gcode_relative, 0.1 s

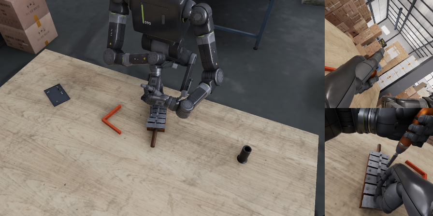R 342 152 55, -1 26 -97, 100 3 0, 0, tips 18 39 106, 19 50 107, 6 45 64, -10 42 57, -22 41 52. L 408 102 223, -56 -81 20, -83 54 -11, 0, tips 68 -94 79, 22 -32 70, 5 -30 61, -11 -28 58, -29 -50 72. Base. Camera 1167 517 1083, -58 -25 -77, -40 91 1

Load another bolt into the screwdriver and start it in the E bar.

T2 G91 G1 X-0.7 Y0.6 Z-1.3
